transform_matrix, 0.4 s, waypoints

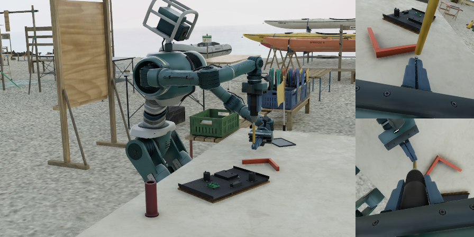R 464 0 996, 0 0 -100, 96 -30 0, 36. L 464 10 811, -4 -96 -29, -100 4 0, 2. Base. Camera 1062 -1982 1379, -44 88 -20, 90 44 -3
right matrix: 0.296 0.955 -0.003 0.464 0.955 -0.296 0.000 0.000 -0.001 -0.003 -1.000 0.996; gripper: 0.036
left matrix: -0.016 -0.999 -0.038 0.464 -0.288 0.042 -0.957 0.010 0.957 -0.004 -0.289 0.811; gripper: 0.002
base: 0.000 0.000 0.000

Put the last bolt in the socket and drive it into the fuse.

right matrix: 0.296 0.955 -0.002 0.464 0.955 -0.296 0.000 -0.001 -0.001 -0.002 -1.000 0.997; gripper: 0.000
left matrix: -0.017 -0.999 -0.038 0.464 -0.288 0.041 -0.957 0.010 0.957 -0.005 -0.289 0.815; gripper: 0.000
